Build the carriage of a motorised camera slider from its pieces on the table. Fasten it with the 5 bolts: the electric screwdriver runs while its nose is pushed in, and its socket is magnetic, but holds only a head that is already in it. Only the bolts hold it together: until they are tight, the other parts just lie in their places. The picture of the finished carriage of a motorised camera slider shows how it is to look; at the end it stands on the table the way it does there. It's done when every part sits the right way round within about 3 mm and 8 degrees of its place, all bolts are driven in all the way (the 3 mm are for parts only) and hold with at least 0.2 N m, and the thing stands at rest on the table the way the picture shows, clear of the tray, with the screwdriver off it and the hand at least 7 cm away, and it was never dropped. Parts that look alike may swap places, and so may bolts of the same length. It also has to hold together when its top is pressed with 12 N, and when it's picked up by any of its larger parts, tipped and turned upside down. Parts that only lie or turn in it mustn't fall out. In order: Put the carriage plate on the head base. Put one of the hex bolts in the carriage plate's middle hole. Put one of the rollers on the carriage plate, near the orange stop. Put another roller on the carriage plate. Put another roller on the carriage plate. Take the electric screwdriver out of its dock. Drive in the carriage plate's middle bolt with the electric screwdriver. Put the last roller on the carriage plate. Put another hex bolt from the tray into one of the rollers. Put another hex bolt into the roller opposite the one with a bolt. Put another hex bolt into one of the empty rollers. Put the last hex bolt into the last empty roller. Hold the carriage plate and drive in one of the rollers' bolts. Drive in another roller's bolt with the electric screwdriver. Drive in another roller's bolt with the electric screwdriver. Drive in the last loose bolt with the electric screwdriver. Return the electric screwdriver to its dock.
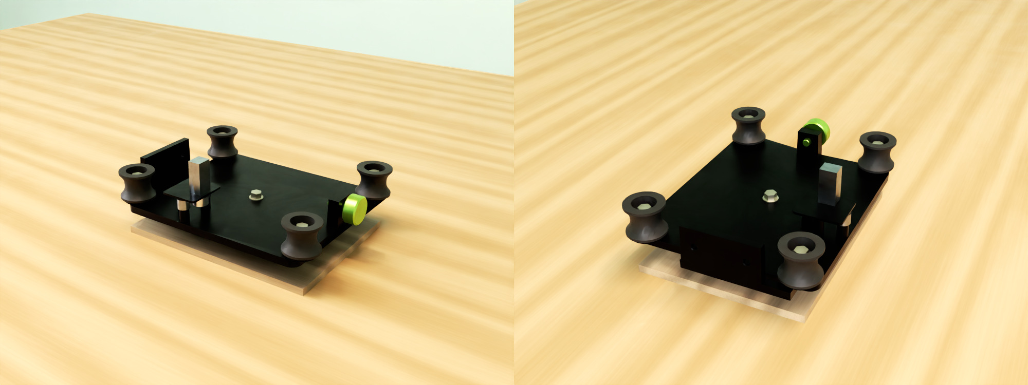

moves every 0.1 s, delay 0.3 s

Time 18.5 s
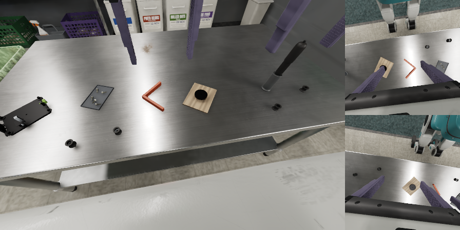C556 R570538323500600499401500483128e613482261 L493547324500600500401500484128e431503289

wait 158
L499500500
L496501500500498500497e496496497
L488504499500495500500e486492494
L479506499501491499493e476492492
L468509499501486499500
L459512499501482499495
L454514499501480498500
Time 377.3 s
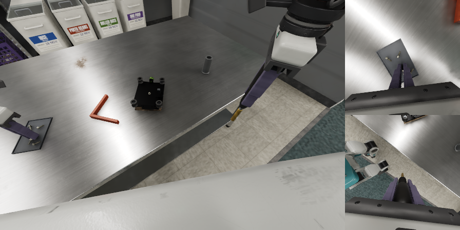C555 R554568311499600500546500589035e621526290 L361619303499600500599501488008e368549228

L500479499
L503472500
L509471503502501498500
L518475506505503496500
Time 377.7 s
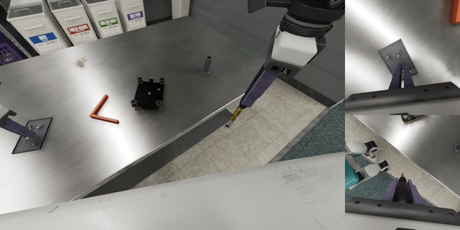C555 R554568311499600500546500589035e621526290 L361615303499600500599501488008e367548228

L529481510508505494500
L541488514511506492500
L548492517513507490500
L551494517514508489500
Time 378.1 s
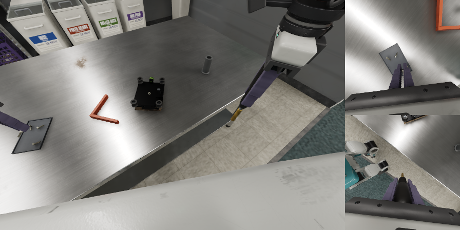C555 R554568311499600500546500589035e621526290 L369602306504600507599497484008e367544226

L552494518514509488500
L553493519514509488500
L553492519514508489500
L553491518515508489500
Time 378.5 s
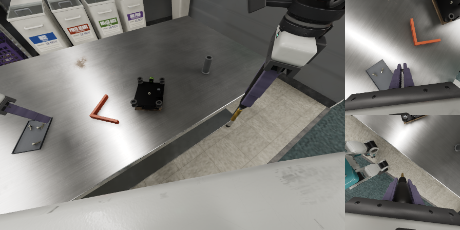C555 R554568311499600500546500589035e621526290 L388599313518596523595489473008e366544223

L553491517515508489500
L552491518515507490500
L552491519516506491500
L553491518517506491500
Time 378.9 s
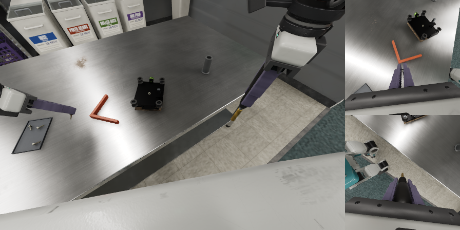C555 R554568311499600500546500589035e621526290 L411596321536585539589482458008e366545222

L552491517518506492500e504513508
L551491517518505492500
L552491516517504492500
L552491515517504492500
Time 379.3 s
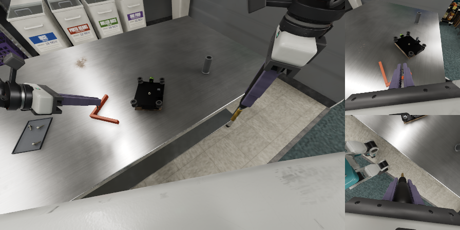C555 R554568311499600500546500589035e621526290 L434592329551568554582483445008e368551224

L551490516518504492500
L551490516518505493500
L547493515516504493500
L542497513515503494500
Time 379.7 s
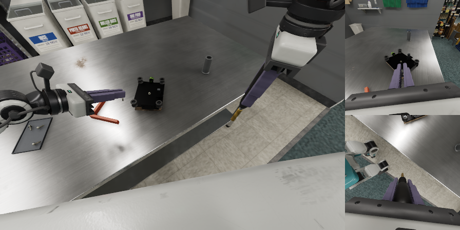C555 R554568311499600500546500589035e621526290 L459587338562543566575491435008e373563232

L531505510512502495500
L519514506507502497500
L509519502503501499500
L503518501
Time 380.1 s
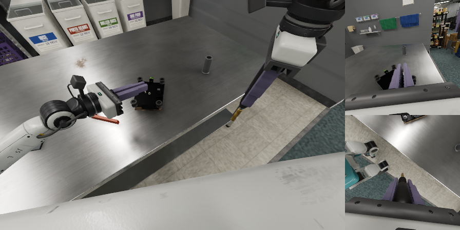C555 R554568311499600500546500589035e621526290 L476585343568524569571499430008e381575238

L500513500
L499507500
hold
hold
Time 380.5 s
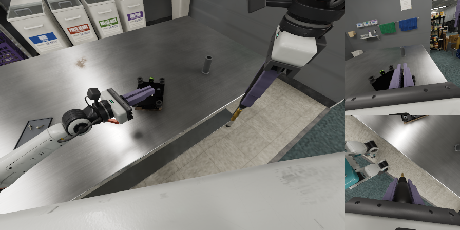C555 R554568311499600500546500589035e621526290 L479593344569519569571501429008e385580239

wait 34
L501500499
L502501499
L506502497
L511504494
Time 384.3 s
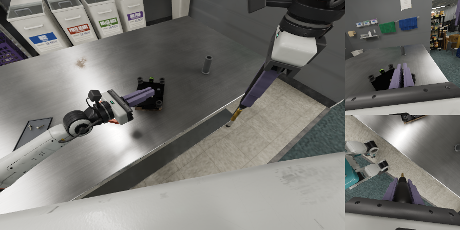C555 R554568311499600500546500589035e621526290 L479593344569520569571501429008e384579239

L514506492
L513507493
L509507495
L504508497
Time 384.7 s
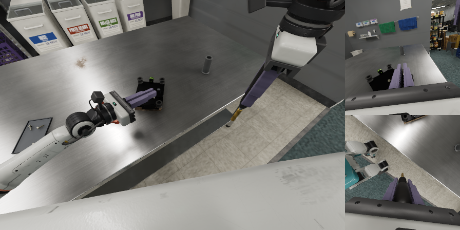C555 R554568311499600500546500589035e621526290 L482594343569520569571501429008e387583238

L502508499
L501508499
L500506499
L499504500
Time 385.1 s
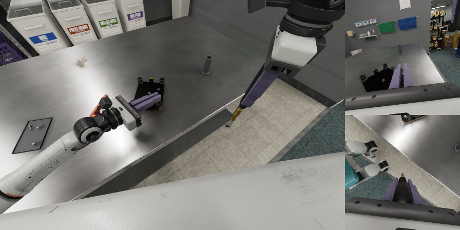C555 R554568311499600500546500589035e621526290 L486598341569520570571501429008e391588236

L499504500
L500504500
L500503500
hold
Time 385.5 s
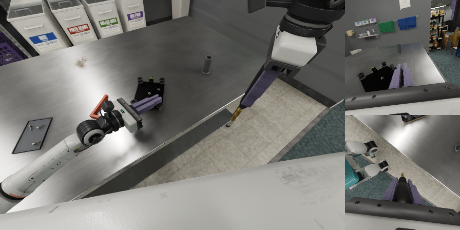C555 R554568311499600500546500589035e621526290 L486600341569520569571501429008e391588236

L500501500
hold
hold
hold
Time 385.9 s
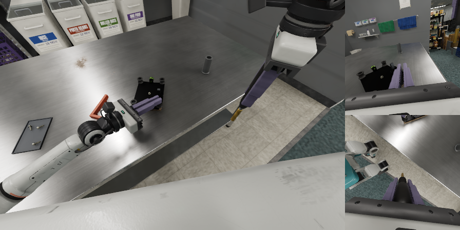C555 R554568311499600500546500589035e621526290 L486601341569520569571501429008e391588236

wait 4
L499499499
hold
L498500498
L498500498
L498500498
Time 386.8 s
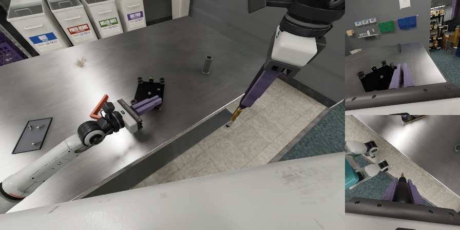C555 R554568311499600500546500589035e621526290 L486601341569520570571501429008e391588236

hold
hold
hold
hold
hold
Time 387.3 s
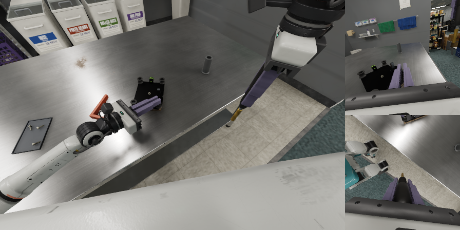C555 R554568311499600500546500589035e621526290 L485601340569519570571501429008e390587235

hold
L499500499500500500500
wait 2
L502500500
L504500501
L504500500
L503500498
hold
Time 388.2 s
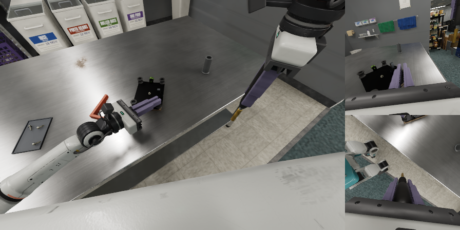C555 R554568311499600500546500589035e621526290 L486601340569519569571501429008e390587235

hold
hold
hold
hold
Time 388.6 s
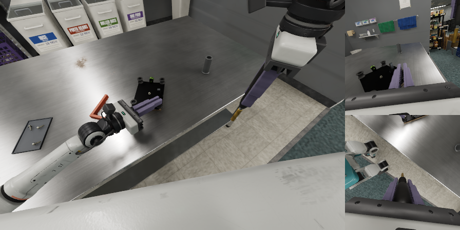C555 R554568311499600500546500589035e621526290 L487601340569519570571501430008e392589235

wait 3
L500500500
L499500502
L498501503
L498502502e496494504
L499503500
L500503500
L500503500
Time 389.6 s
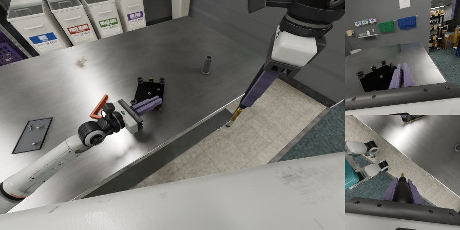C555 R554568311499600500546500589035e621526290 L486602341569519569571501429008e391588236

L500502500
L500502500
hold
hold
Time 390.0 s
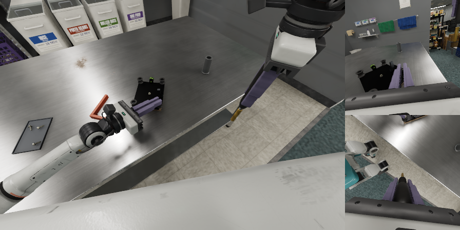C555 R554568311499600500546500589035e621526290 L486603341569519570571501429008e390587236

hold
hold
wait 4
L501502501
hold
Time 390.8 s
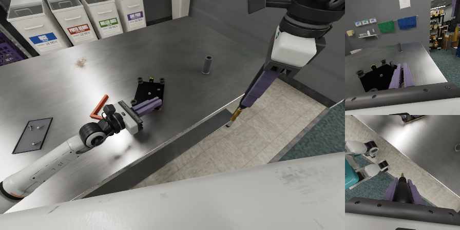C555 R554568311499600500546500589035e621526290 L486603341569519570571501429008e390587236

L501502500
L501502499
hold
L500502499
hold
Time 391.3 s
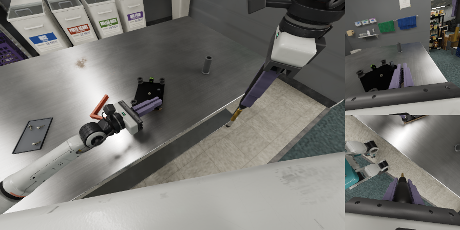C555 R554568312499600500546500589035e621526290 L486603341569519570571501429008e390587236

L499502500
hold
L499502501
L500502501
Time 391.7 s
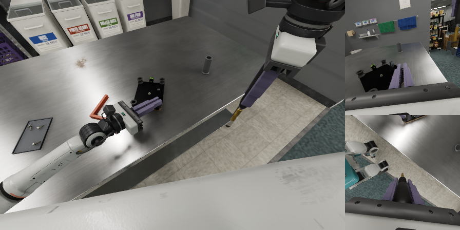C555 R554568311499600500546500589035e621526290 L486603340569519570571501429008e390587236

L501502501
hold
L502502501
hold
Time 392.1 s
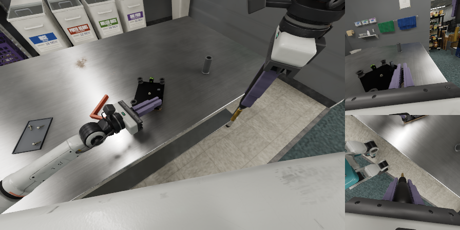C555 R554568311499600500546500589035e621526290 L486603341569519569571501429008e390587237

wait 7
L501502500
L500501500500500500514
L500501500500500500509
hold
hold
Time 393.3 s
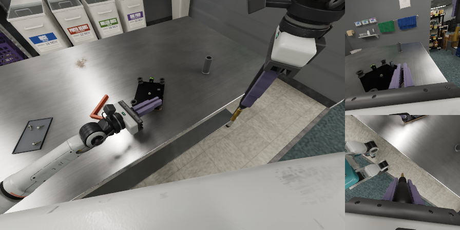C555 R554568312499600500546500589035e621526290 L486603341569519570571501429008e390587236

hold
hold
hold
hold
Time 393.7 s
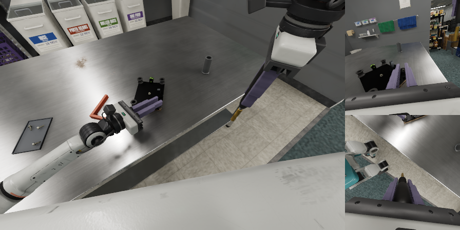C555 R554568311499600500546500589035e621526290 L486604341569519570571501429017e390587236

hold
hold
hold
hold
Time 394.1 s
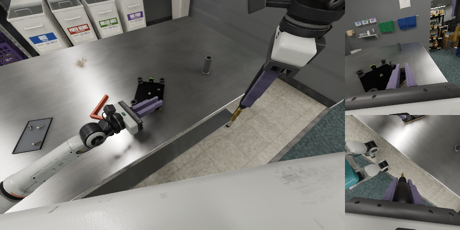C555 R554568311499600500546500589035e621526290 L486604341569519570571501429017e390587236

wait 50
L500499500
L499495500
L497490500499500500500
L492487499496499500500
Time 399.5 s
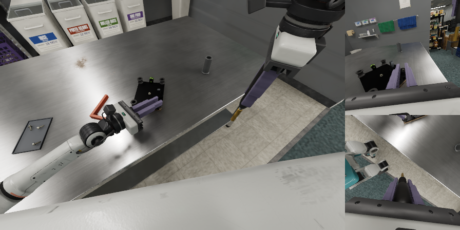C555 R554568311499600500546500589035e621526290 L486604341569519570571501429017e390587236

L483487498493498500500
L471491496489497501505
L460497494484496501500
L454501494481495500500
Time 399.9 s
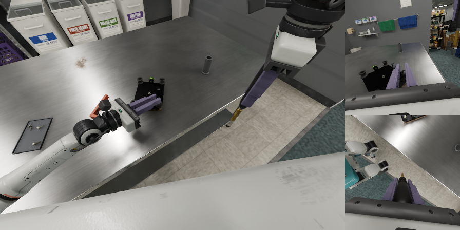C555 R554568311499600500546500589035e621526290 L483599340569522569571498430017e389587236

L451504494480495500500e473463492
L450505493480494501500
L449505493480493501500
L449505493480492502500
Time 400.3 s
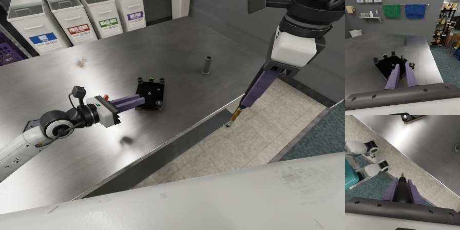C555 R554568311499600500546500589035e621526290 L466598338564539566576482438022e380576232

L449504494481491502500
L448504493481490503500
L448504493481490503500
L448505492482490503500
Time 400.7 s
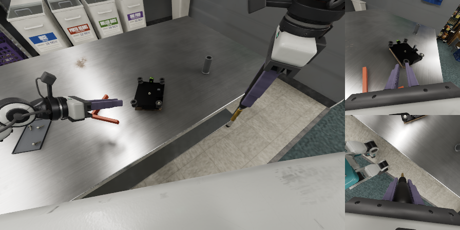C555 R554568311499600500546500589035e621526290 L443601334556559558583466455022e372563228

L448505492482489504500
L448504492483488505504
L449504492483487505500
L448504492484487506500
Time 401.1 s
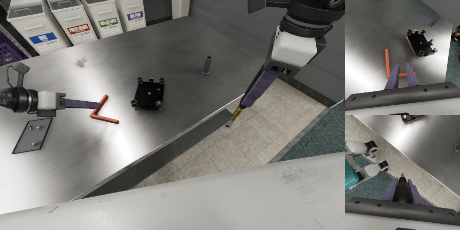C555 R554568311499600500546500589035e621526290 L420603331546575547589460478022e369555226

L448504492484487506500
L447504491484486506500
L447503491485486507500
L447503492487486508500
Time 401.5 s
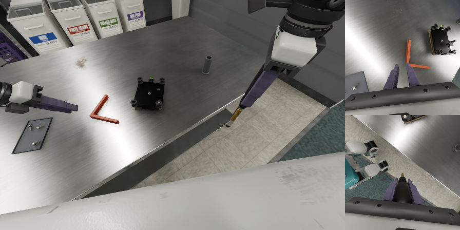C555 R554568311499600500546500589035e621526290 L395605326530590532593465509026e368551229

L447503492487485509500
L448503492487485510500
L449502492488486510500
L454504492490487509500
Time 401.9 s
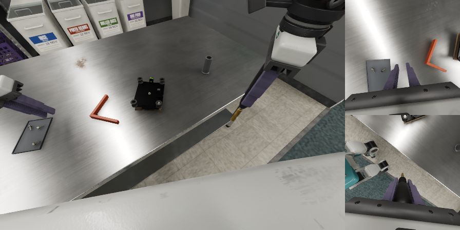C555 R554568311499600500546500589035e621526290 L374606322518597519592477533026e369550233

L463509494492489507500
L474512497494492506500
L486513499
L494511500499499502500
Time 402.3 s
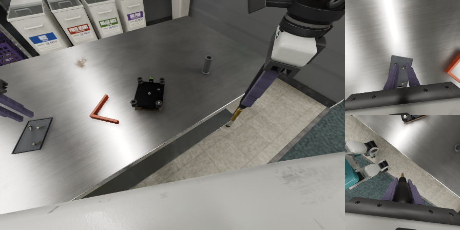C555 R554568311499600500546500589035e621526290 L352608317503600503583496555026e372549243

L497507500
L499503501
L500501500
hold
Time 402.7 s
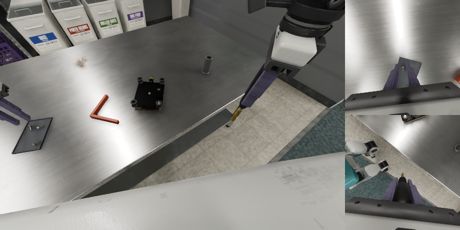C555 R554568311499600500546500589035e621526290 L348612317500600499581500558026e373550246

hold
hold
hold
hold
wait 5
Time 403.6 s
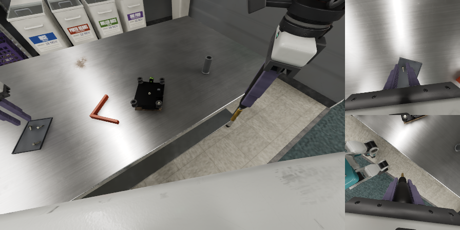C555 R554568311499600500546500589035e621526290 L348612317500600500581501558026e373550246

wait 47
L500501500500500500503
L500502500
L500505500500501500493
L500509500
L500512499500501500500
L500511500
L500508500
